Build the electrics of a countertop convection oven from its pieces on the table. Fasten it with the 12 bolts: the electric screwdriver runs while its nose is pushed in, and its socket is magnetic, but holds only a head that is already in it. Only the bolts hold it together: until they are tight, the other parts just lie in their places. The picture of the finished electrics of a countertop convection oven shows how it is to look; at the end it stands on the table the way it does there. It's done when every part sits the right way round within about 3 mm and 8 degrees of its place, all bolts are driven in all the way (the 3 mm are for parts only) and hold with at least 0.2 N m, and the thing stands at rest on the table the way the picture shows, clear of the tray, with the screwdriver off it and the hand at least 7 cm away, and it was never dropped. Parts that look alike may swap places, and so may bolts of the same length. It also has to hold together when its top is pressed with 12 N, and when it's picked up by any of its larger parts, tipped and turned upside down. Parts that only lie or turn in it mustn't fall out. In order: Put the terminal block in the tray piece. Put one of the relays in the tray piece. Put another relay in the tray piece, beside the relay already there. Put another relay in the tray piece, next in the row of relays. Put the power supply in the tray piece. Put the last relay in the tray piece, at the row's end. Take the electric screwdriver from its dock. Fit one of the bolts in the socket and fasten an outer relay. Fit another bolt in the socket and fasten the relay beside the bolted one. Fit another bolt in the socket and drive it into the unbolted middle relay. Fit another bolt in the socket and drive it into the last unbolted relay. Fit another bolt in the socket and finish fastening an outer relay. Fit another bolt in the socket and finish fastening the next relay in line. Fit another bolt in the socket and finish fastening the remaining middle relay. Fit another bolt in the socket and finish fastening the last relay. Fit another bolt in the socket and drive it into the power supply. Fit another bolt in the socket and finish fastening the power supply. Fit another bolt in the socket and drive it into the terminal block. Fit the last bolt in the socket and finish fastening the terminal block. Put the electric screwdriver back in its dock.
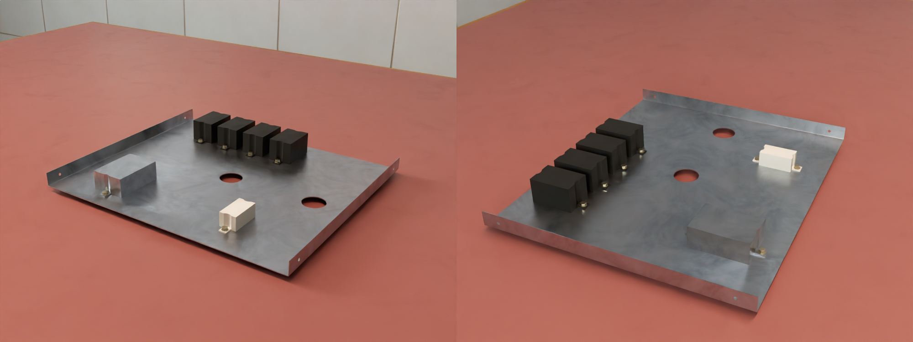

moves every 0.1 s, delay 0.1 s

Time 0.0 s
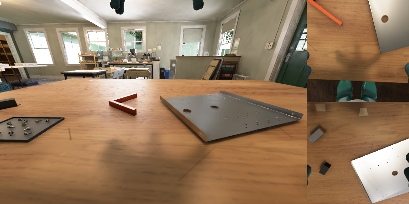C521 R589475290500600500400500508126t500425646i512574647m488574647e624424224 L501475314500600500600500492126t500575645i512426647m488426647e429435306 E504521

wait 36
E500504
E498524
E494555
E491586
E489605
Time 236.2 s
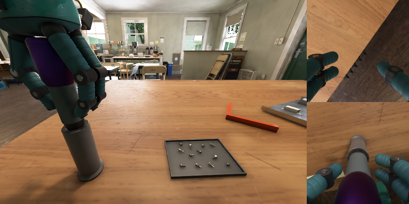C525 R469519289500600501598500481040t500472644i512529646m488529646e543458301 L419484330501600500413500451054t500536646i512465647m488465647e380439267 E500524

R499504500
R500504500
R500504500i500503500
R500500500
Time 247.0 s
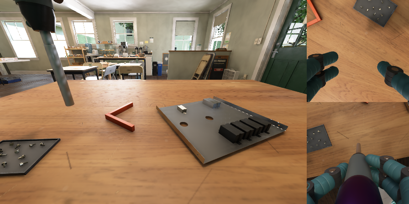C524 R473481288500600501598501482020t500481645i512518646m488518647e546436295 L423480327501600500413500450054t500536646i512465647m488465647e383436265 E500524

B499469500
B500471500
B500473500
B500475499
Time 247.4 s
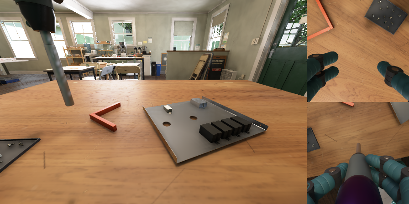C525 R469483291500600501598501481020t500481645i512518646m488518647e542437298 L419482330500600500413500451054t500536646i512465647m488465647e379437268 E500524

B500477499
B500479500
B500481500
B500483500
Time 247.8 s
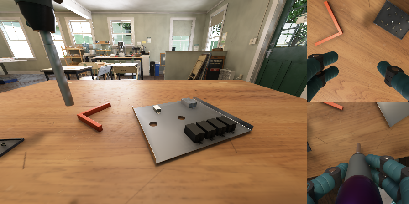C524 R470481289500600501598501482020t500481645i512518646m488518647e543436297 L420481328501600500413500450054t500536646i512465647m488465647e381436265 E500524

Rt500531484 B500485500
B500488500
B500490500
B500492500
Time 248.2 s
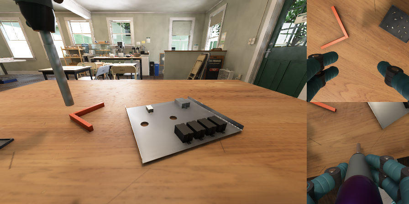C524 R469483287500600501598501481020t500480645i512518646m488518647e542438295 L419483327500600500413500451054t500536646i512465647m488465647e379438264 E500524

B500495500
hold
hold
hold
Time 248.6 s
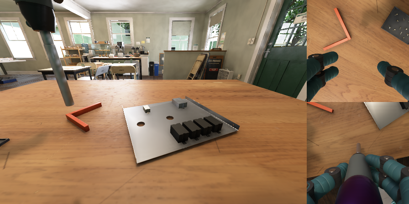C524 R469482286500600501599501483020t500480645i512518646m488518647e542437294 L419482325500600500414500449054t500536646i512465647m488465647e380437262 E500524

hold
hold
hold
hold
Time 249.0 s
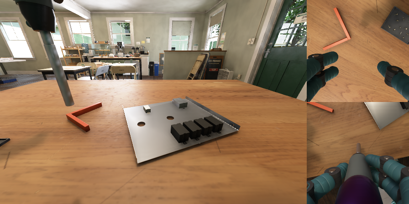C524 R469482286500600501599501483020t500480645i512518646m488518647e542437294 L419482325501600500414500449054t500536646i512465647m488465647e380437262 E500524

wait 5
Lt500504501i500496501m500496501
Lt500516503i500484503m500484503
Lt500525503i500473502m500473502
Lt500534499i500472500m500472500
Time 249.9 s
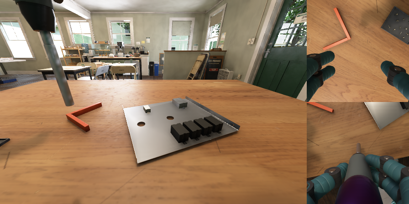C524 R469482286500600501599500483020t500480645i512518646m488518647e542437294 L419482325501600500414500449073t500546648i512456649m488456649e380437262 E500524

Lt500524497i500476497m500476497
Lt500514497
Lt500505498
Li500497499m500497499
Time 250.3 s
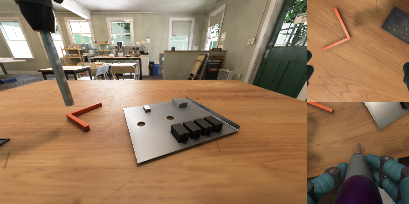C524 R469482286500600501599500483020t500480645i512518646m488518647e542437294 L419482325501600500414500449126t500574646i512428647m488428647e380437262 E500524

hold
hold
L499501498
L497504495500501500500
